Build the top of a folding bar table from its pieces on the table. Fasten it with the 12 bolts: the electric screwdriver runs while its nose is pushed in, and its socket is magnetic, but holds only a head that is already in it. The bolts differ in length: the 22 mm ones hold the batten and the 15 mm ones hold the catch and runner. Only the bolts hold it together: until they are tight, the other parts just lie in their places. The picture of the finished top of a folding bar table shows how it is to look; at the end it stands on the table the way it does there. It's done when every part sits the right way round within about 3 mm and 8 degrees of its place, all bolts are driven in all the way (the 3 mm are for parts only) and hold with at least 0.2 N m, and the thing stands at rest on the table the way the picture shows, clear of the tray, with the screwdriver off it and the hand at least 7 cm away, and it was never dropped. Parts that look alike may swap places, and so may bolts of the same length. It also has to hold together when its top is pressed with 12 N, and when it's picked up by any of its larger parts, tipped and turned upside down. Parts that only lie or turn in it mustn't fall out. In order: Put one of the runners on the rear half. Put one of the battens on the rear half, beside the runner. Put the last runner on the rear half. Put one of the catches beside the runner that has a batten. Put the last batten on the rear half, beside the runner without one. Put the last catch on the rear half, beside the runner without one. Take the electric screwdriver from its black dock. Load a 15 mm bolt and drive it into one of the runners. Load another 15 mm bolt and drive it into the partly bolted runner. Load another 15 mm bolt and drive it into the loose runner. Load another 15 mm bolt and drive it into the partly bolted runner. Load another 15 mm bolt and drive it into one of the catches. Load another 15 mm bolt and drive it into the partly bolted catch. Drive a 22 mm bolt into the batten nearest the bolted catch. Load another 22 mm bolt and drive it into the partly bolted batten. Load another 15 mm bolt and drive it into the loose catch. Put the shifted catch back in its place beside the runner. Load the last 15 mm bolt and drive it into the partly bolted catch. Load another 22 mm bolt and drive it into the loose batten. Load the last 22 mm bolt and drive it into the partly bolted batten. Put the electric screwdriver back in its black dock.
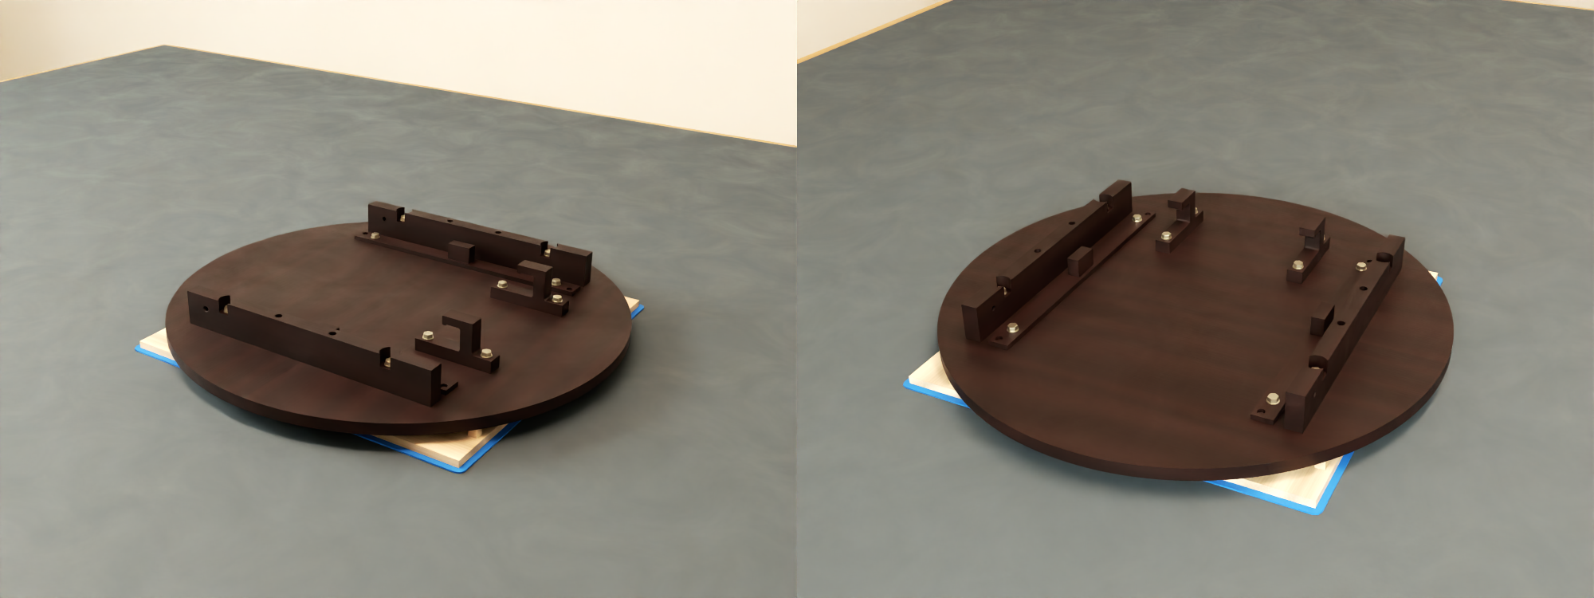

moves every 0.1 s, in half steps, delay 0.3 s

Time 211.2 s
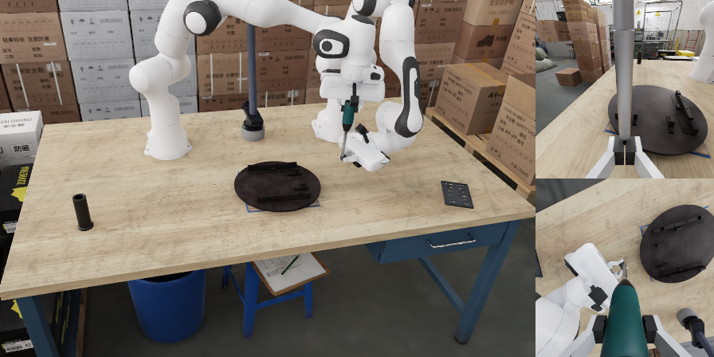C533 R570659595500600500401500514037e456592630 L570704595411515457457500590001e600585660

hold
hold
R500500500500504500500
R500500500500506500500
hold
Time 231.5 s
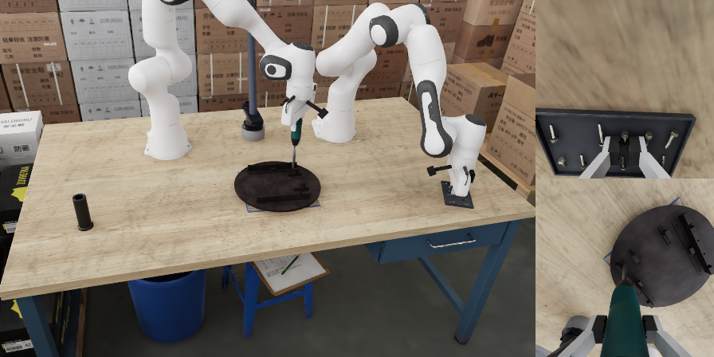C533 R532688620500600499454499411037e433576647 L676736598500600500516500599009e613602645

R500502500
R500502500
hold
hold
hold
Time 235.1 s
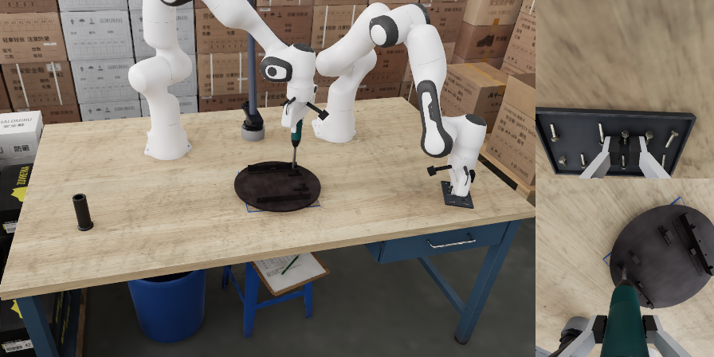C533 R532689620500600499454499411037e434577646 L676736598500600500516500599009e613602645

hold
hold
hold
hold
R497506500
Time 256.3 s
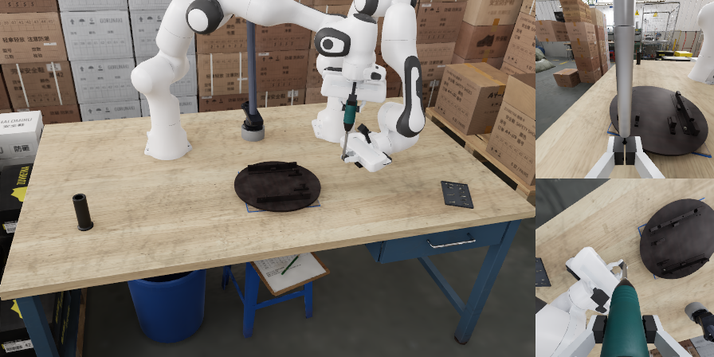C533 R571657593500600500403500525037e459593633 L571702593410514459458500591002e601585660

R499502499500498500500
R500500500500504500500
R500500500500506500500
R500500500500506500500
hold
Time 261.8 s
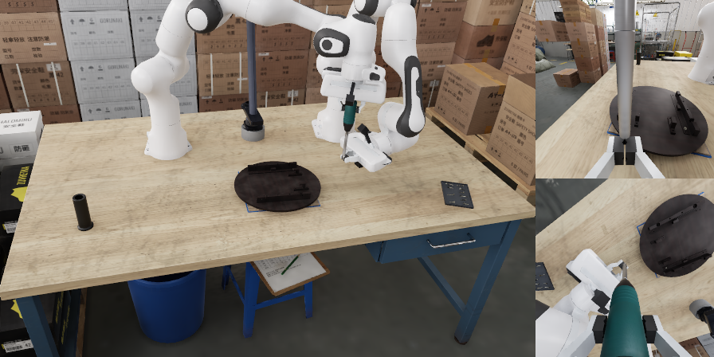C533 R571658593500600500404500527037e458592633 L571702593410514459458500591002e601585660

L504500502
L520500509502500496500
R497498500500496500500 L539500515503500489500
R486504502497488500500 L564502522507504472500
R472512505497480500500 L586508524511506457500
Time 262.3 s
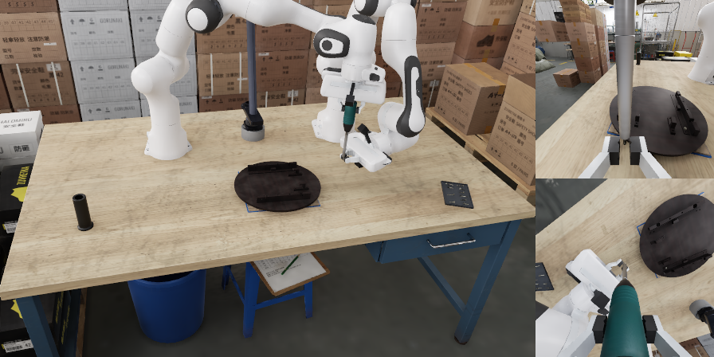C533 R571658593500600500404500526037e458593633 L571702593410514459459500591009e601585661

R447518511496470498500 L603514522513508447500
R423522512496464501500 L610522521513510444500
R405522515496458501500 L616524515512512442500
R397522519497454503500 L617524511513514444500
R396516523497454503500 L619522507512516445500
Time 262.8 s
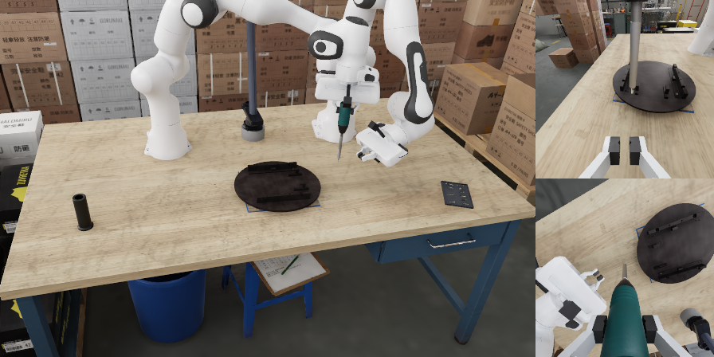C533 R565661595501600498401501512037e453588635 L589704599416541464462505593009e599580670

R399512526496454504500 L617520505510516447500
R400508522497454506500 L615520502510516449500
R400508522500452506500 L612520502510518452500
R397502525501454504500 L610524506510520455500
R394500530501454504500 L612524508507520458500
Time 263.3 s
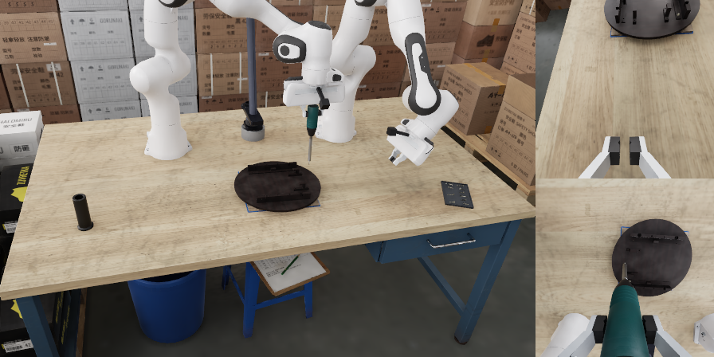C533 R539666600502600494404500471037e433576645 L620710602442579479478510597009e600579672

R394498530501456504500 L613526507507520461500
R394504530504456504500 L616528504507520463500
R400512531507456504500 L615534502505520468500
R416528527507458504500 L610542501505520470500
R444548519504466504500 L598552499504520475500
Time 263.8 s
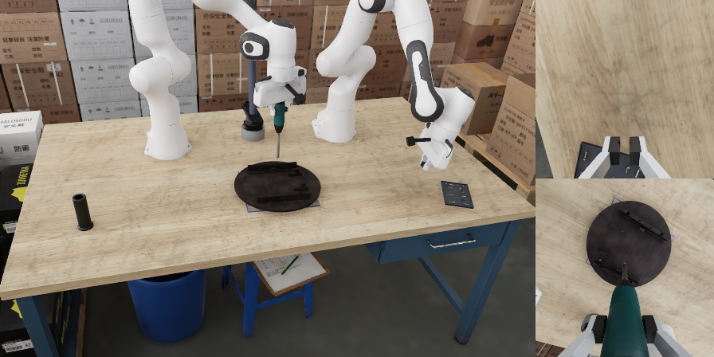C533 R512668607502600495426498433037e411572658 L649715603473596493499507600009e604583666

R470560509504476504500 L577558497502518479500
R489556502503486503500 L545556501501512483500
R497542500 L517544501499508490500
R500526500 L503530500
R501514499 L503518500
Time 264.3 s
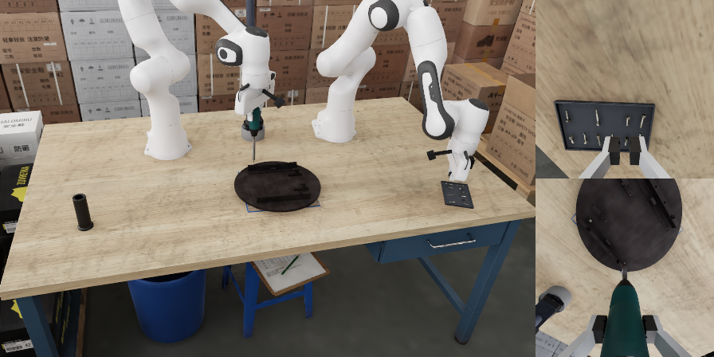C533 R494677613500600499453500412037e399573663 L675726603496600500518501598009e613594655

R501504499 L500508500
hold
hold
hold
hold
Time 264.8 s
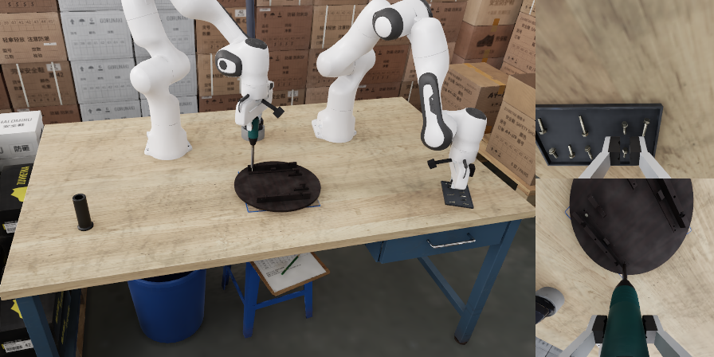C533 R493684613500600500455500411037e404572660 L678733604500600500521500598009e616598651

hold
hold
hold
hold
hold
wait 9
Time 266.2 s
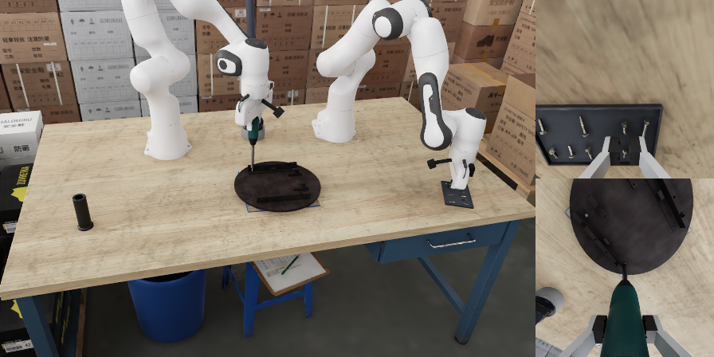C533 R493684613500600500455500411037e404572660 L678733604500600500521500598009e615598651

hold
hold
hold
hold
hold
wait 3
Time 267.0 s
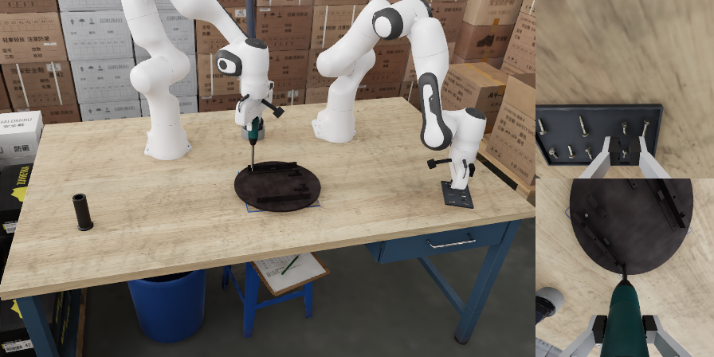C533 R493684613500600500455500411037e404572660 L678733604500600500521500598009e615598651

hold
hold
hold
hold
hold
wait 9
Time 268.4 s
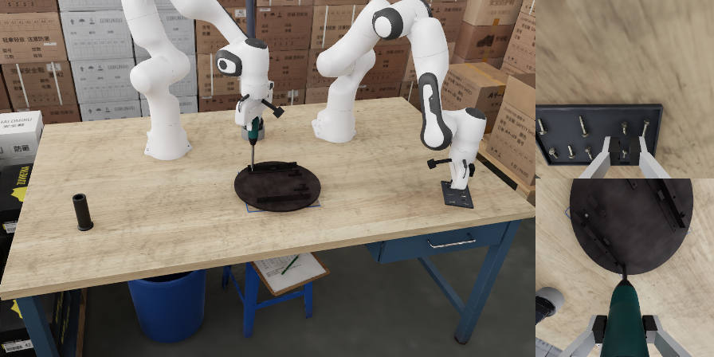C533 R493684613500600500455500411037e404572660 L678733604500600500521500598009e615598651

hold
hold
hold
hold
hold
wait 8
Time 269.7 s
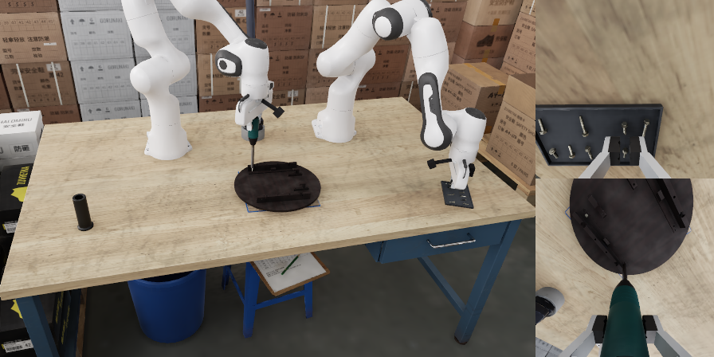C533 R493684613500600500455500411037e404572660 L678733604500600500521500598009e615598651

hold
R500500500 L500502500
R500502500 L501506499500498500500
R501504501 L501510499500496500500
R501504501 L501510499
R501504501 L500510500
R501502501 L500508500
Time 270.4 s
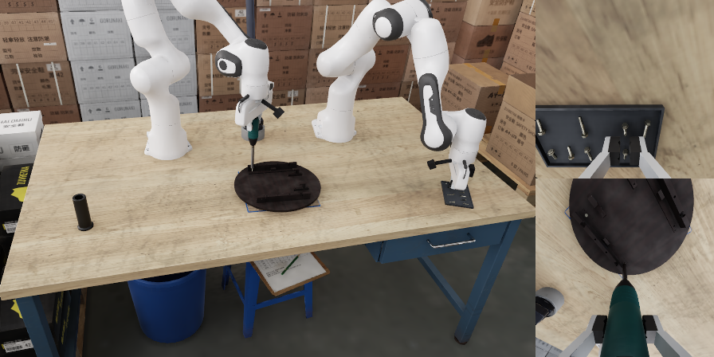C533 R493685613500600500455500411037e404572660 L678734603500600500520500598009e616598651

L500506500
R500500500 L500504500
hold
R499502499 L499502501
hold
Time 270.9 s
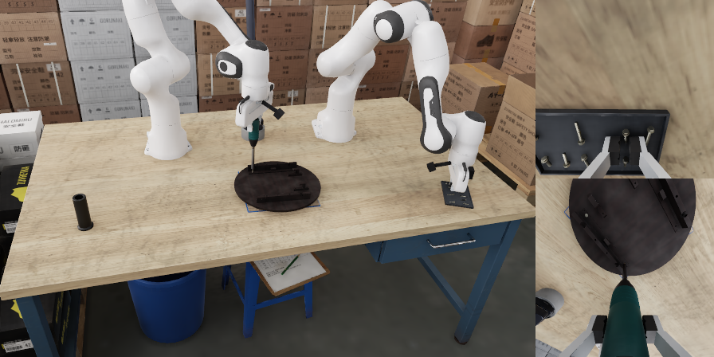C533 R494686613500600500455500411037e405572660 L678736603500600500520500598009e616600650

R500504500
hold
hold
R499504501
hold
hold
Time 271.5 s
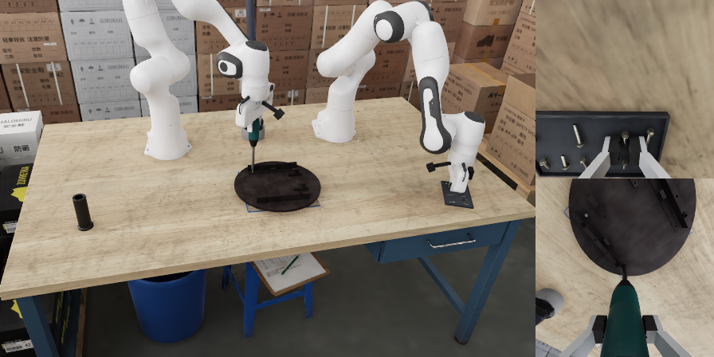C533 R494686613500600500455500411037e405572660 L677736603500600500520500598009e617600650

R500504500
hold
hold
hold
hold
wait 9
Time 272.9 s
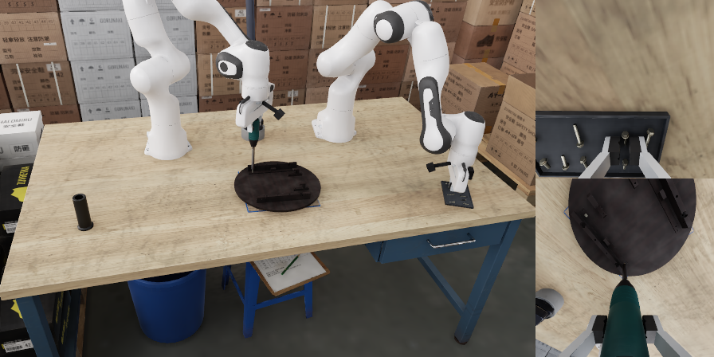C533 R494686613500600500455500411037e405572660 L678736603500600500520500598009e617600650

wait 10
R499500501
R500496500 L501498499
R499492499
R499496499
hold
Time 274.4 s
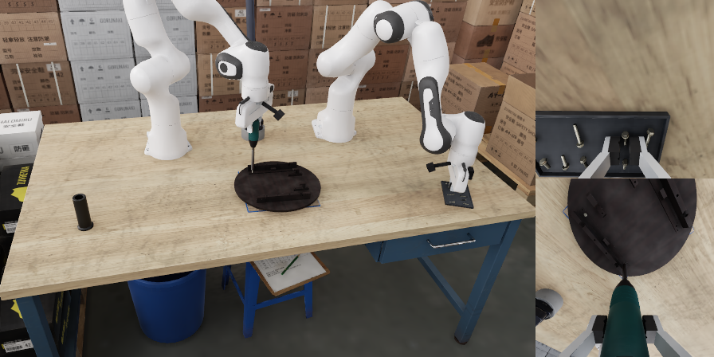C533 R494687613500600500455500411037e405572660 L678736603500600500520500598009e617600650

R500500500
R499500499
hold
R499498499
hold
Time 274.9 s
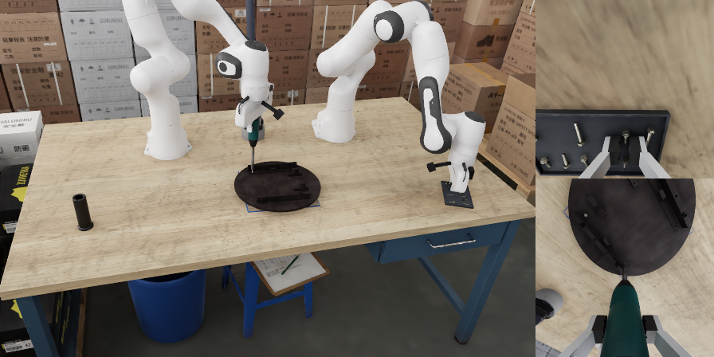C533 R494686613500600500454500411037e405572660 L678736603500600500520500598009e617600650

R500498500
R503500500
hold
R501502501
hold
